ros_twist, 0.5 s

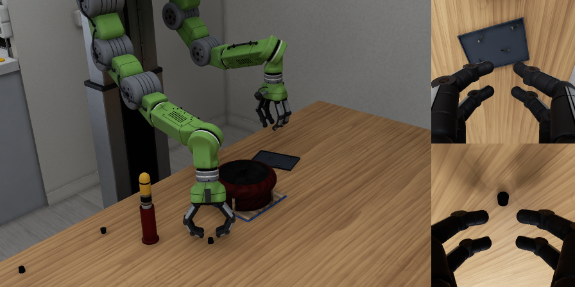R 618 -317 36, 22 -22 -95, 71 71 0, 30, tips 19 -23 131, 18 23 131, -18 23 131, -18 -23 130. L 425 191 131, 0 0 -100, -100 0 0, 24, tips 18 20 146, 18 -20 147, -18 -20 147, -18 19 146. Base. Camera 1486 -1151 883, -64 64 -43, 72 69 -4

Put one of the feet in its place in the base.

right_twist: {linear: {x: 0.001, y: 0.000, z: -0.051}, angular: {x: -0.02, y: 0.01, z: 0.00}}
right_gripper: {position: 0.017}
right_thumb: {thumb_x: 0.000, thumb_y: 0.010, thumb_z: -0.003}
right_index: {index_x: 0.000, index_y: -0.015, index_z: -0.007}
right_middle: {middle_x: 0.000, middle_y: -0.014, middle_z: -0.007}
right_ring: {ring_x: 0.000, ring_y: 0.015, ring_z: -0.007}
left_twist: {linear: {x: 0.000, y: 0.000, z: 0.000}, angular: {x: 0.00, y: 0.00, z: 0.00}}
left_gripper: {position: 0.024}
left_thumb: {thumb_x: 0.000, thumb_y: 0.000, thumb_z: 0.000}
left_index: {index_x: 0.000, index_y: 0.000, index_z: 0.000}
left_middle: {middle_x: 0.000, middle_y: 0.000, middle_z: 0.000}
left_ring: {ring_x: 0.000, ring_y: 0.000, ring_z: 0.000}
cmd_vel: {linear: {x: 0.000, y: 0.000}, angular: {z: 0.000}}
